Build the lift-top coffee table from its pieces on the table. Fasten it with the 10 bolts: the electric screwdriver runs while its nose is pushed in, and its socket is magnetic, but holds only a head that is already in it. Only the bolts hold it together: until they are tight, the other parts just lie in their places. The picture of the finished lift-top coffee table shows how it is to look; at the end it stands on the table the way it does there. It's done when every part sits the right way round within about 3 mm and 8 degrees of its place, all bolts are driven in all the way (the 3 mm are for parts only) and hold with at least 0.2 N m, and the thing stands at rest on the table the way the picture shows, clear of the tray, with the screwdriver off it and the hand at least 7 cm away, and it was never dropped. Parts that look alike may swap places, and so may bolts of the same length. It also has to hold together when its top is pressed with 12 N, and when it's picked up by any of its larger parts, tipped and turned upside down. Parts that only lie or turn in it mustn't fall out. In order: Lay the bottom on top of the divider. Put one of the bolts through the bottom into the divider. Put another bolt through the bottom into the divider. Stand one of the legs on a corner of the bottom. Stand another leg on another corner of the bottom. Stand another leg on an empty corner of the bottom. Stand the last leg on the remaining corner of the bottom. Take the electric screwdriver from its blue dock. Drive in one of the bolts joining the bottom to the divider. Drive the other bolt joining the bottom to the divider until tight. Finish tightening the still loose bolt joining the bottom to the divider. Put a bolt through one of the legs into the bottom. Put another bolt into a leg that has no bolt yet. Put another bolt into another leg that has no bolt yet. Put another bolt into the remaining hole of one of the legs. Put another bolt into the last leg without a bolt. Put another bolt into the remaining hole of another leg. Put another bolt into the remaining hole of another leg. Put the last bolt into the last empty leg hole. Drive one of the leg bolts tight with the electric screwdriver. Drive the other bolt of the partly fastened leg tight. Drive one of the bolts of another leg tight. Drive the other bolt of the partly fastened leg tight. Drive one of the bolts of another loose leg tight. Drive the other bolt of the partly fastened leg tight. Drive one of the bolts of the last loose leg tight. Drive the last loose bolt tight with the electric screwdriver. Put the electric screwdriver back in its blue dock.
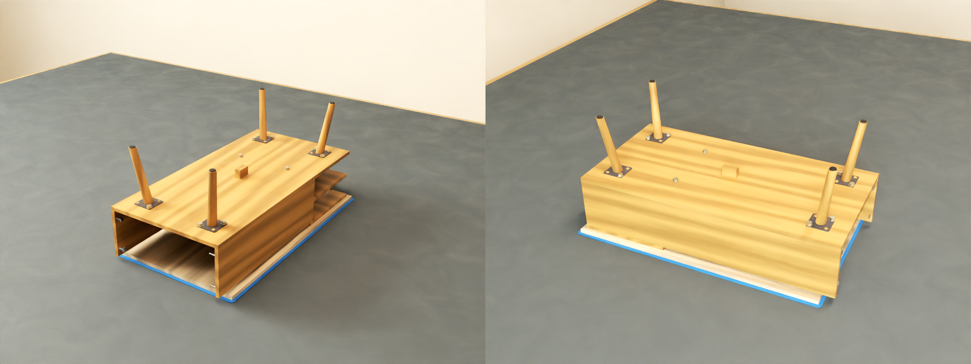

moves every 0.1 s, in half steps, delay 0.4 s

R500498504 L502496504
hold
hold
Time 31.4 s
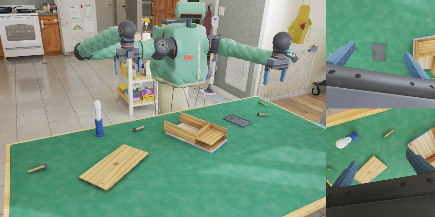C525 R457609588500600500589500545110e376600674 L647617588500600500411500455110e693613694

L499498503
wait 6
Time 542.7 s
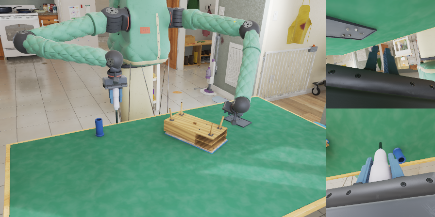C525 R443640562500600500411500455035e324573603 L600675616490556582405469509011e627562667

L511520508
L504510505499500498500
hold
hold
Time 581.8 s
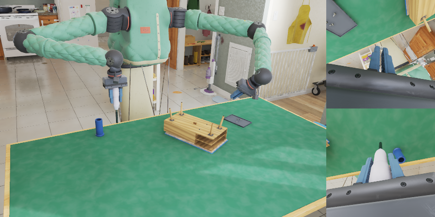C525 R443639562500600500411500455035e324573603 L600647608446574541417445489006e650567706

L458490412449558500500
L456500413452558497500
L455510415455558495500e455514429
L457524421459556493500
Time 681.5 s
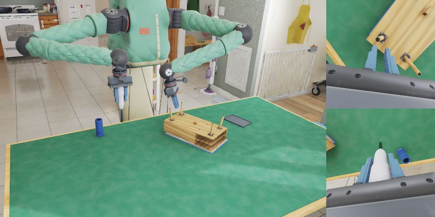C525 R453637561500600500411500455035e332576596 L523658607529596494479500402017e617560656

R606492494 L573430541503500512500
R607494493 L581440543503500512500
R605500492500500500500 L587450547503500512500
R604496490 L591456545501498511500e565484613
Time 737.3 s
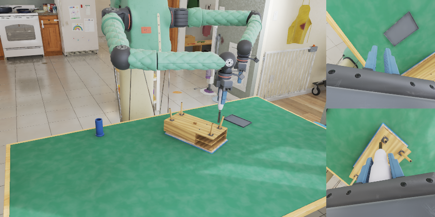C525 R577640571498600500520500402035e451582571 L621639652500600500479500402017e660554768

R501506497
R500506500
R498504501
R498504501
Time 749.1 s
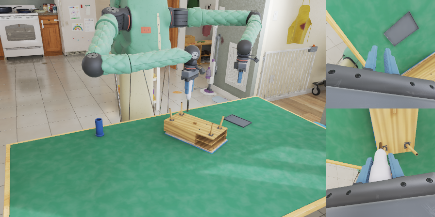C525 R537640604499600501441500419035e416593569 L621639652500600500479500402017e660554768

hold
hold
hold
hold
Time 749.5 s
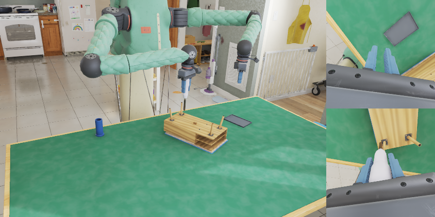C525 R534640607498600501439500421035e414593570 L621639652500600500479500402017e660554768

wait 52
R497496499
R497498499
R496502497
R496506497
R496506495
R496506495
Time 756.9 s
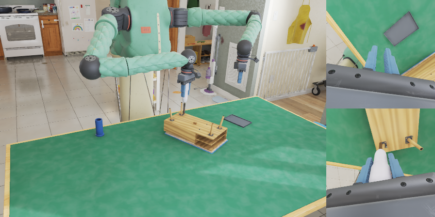C525 R533646605498600501439500421035e413596571 L621639652500600500479500402017e660554768

R496506502
hold
hold
R498506501
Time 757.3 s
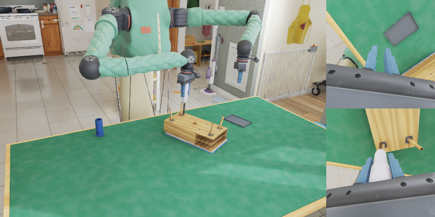C525 R533646605499600501439500421035e412596571 L621639652500600500479500402017e660554768

hold
hold
R496506502
hold
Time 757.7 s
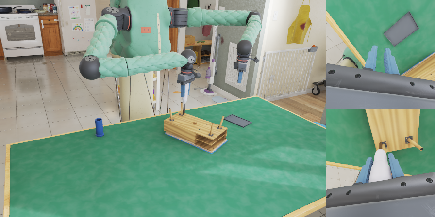C525 R533646605499600501439500421035e413596571 L621639652500600500479500402017e660554768

hold
hold
hold
hold
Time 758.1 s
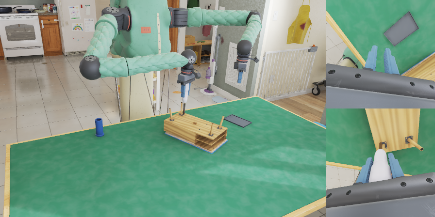C525 R533646605498600501439500421035e413596571 L621639652500600500479500402017e660554768

R496506502
hold
hold
R498506501
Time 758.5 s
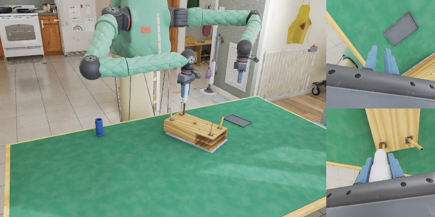C525 R533646605498600501439500421035e413596571 L621639652500600500479500402017e660554768

hold
hold
R496506502
hold
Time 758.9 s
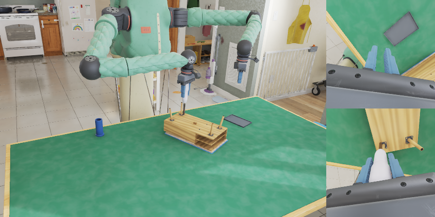C525 R533646605498600501439499421035e413596571 L621639652500600500479500402017e660554768

R496506502
hold
hold
hold
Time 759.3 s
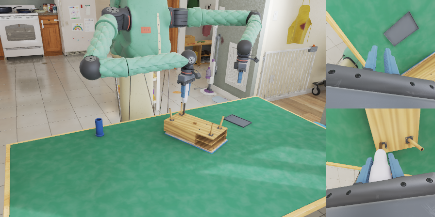C525 R533646605498600501439499421035e413596571 L621639652500600500479500402017e660554768

R496506500
hold
hold
hold
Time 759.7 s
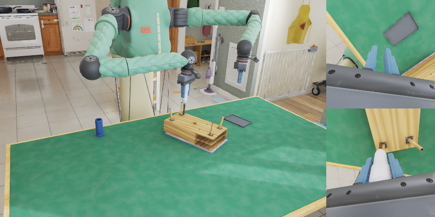C525 R533647605498600501439499421035e413597571 L621639652500600500479500402017e660554768

hold
hold
hold
hold
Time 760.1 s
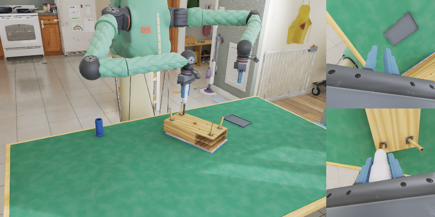C525 R533647605498600501439500421035e413597571 L621639652500600500479500402017e660554768

hold
hold
hold
hold
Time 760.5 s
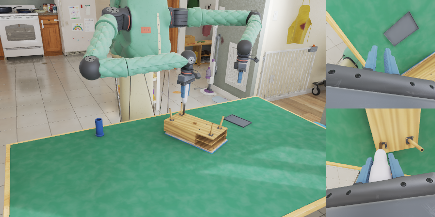C525 R533647605498600501439500421035e413597571 L621639652500600500479500402017e660554768

hold
hold
hold
hold
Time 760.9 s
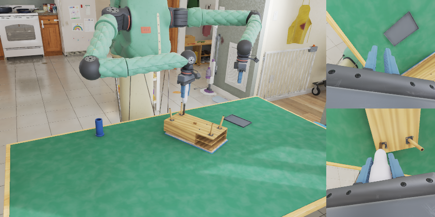C525 R533647605498600501439500421035e413597571 L621639652500600500479500402017e660554768

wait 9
R498502501
R497496499
R496488497
R495482494
R490474485
R483466479
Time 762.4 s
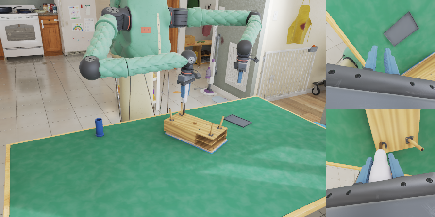C525 R533646605498600501439500421035e413597571 L621639652500600500479500402017e660554768

R473470486499500498500
R466476494
R466484503
R471492514
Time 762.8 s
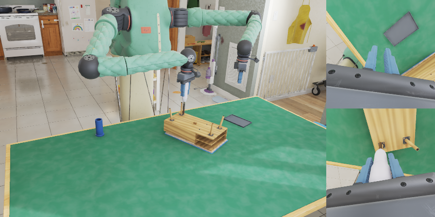C525 R532643603498600501438500421035e412595570 L621639652500600500479500402017e660554768

R481498520
R491498518
R496498511
hold
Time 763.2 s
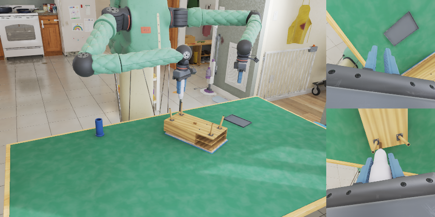C525 R526639602499600501439500421035e405592570 L621639652500600500479500402017e660554768

R496496502
hold
hold
hold
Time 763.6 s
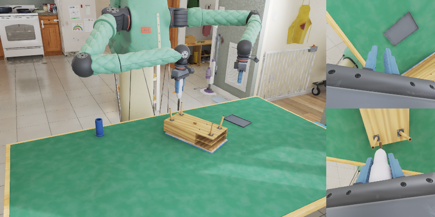C525 R525640605499600501439500421035e404593570 L621639652500600500479500402017e660554768

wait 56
R498498501
R498502501
R500506500
R502506499
R504506500
R504506500
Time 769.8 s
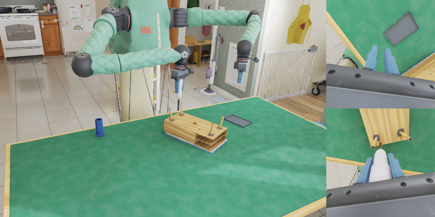C525 R525640605499600501438500421035e404593570 L621639652500600500479500402017e660554768

R502506499
R498506501
R498506501
R498506501
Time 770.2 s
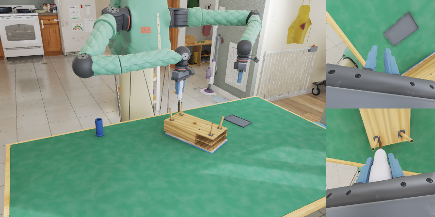C525 R526642605499600501439500421035e405594570 L621639652500600500479500402017e660554768

R496504502
R496506502
R496506502
R496508502
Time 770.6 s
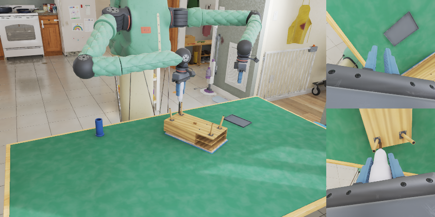C525 R526644605499600501439500421035e405595571 L621639652500600500479500402017e660554768

R496508502
hold
R498506501
R498508501
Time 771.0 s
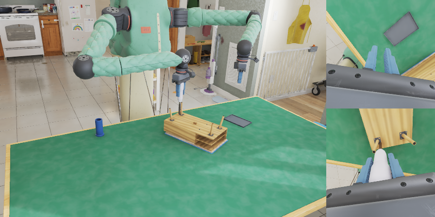C525 R526645605499600501439500421035e405596571 L621639652500600500479500402017e660554768

R496508502
hold
R496508502
hold
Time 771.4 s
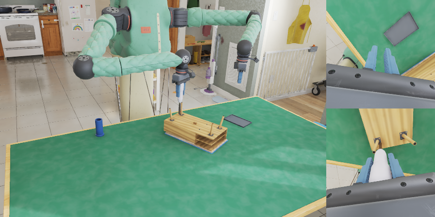C525 R526646605499600501439500421035e405596571 L621639652500600500479500402017e660554768

hold
R496508502
hold
hold
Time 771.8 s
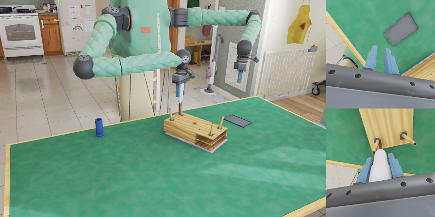C525 R526646605499600501439500421035e405596571 L621639652500600500479500402017e660554768

R496508502
hold
R496508502
hold
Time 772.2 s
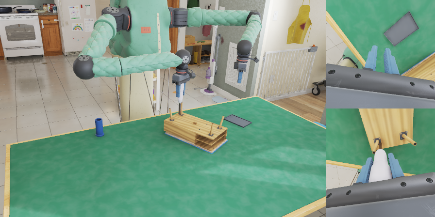C525 R527646605499600501439500421035e405596571 L621639652500600500479500402017e660554768

hold
hold
R496508502
hold
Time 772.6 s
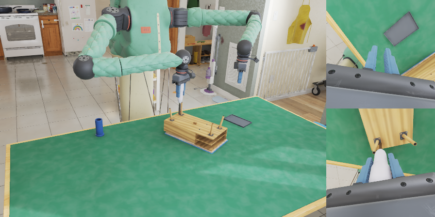C525 R527646605499600501439500421035e405596571 L621639652500600500479500402017e660554768

hold
R496508502
hold
hold
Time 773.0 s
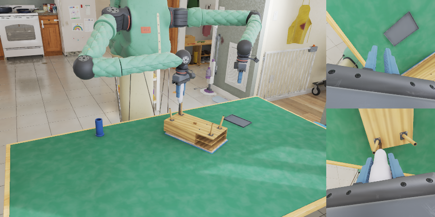C525 R527646605499600501438500421035e405597571 L621639652500600500479500402017e660554768

R496508502
hold
R496510502
hold
